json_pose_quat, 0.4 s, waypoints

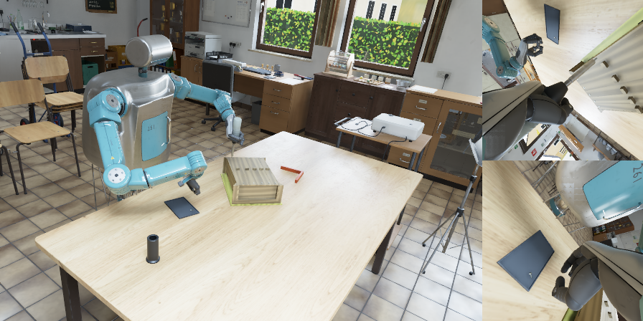R 411 -117 91, 23 26 -94, -81 59 -3, 2, tips 17 34 107, 18 60 108, 6 43 74. L 523 157 262, 92 9 -37, 8 91 41, 0, tips 35 -64 103, 19 -35 72, 5 -35 70. Base. Camera 1003 -1303 841, -30 87 -40, 93 36 10
{"right": {"position": [0.411, -0.117, 0.091], "rotation": [0.163, -0.449, 0.876, 0.064], "gripper": 0.002, "thumb": [0.017, 0.034, 0.107], "index": [0.018, 0.060, 0.108], "middle": [0.006, 0.043, 0.074]}, "left": {"position": [0.523, 0.157, 0.262], "rotation": [0.539, 0.149, 0.815, 0.154], "gripper": 0.000, "thumb": [0.035, -0.064, 0.103], "index": [0.019, -0.035, 0.072], "middle": [0.005, -0.035, 0.070]}, "base": [0.000, 0.000, 0.000]}

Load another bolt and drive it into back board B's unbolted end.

{"right": {"position": [0.409, -0.112, 0.056], "rotation": [-0.023, -0.464, 0.885, -0.043], "middle": [0.006, 0.043, 0.073]}, "left": {"position": [0.537, 0.259, 0.242], "rotation": [0.503, 0.110, 0.832, 0.207], "thumb": [0.033, -0.068, 0.100], "index": [0.022, -0.045, 0.056], "middle": [0.006, -0.043, 0.055]}}
